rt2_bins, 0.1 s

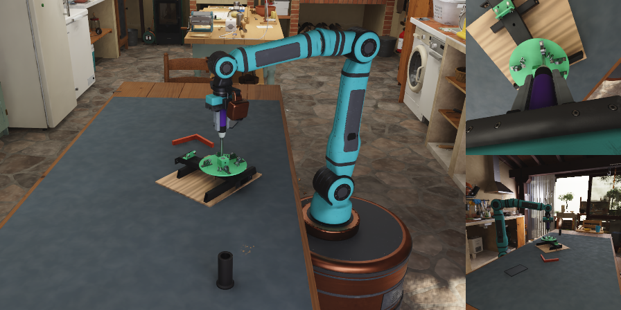R 520 212 216, 0 0 -100, -77 -64 0, 29. Base. Camera 379 1782 846, 6 -90 -43, -100 -7 1

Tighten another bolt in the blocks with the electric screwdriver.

0 128 128 128 128 128 128 254 128 128 128
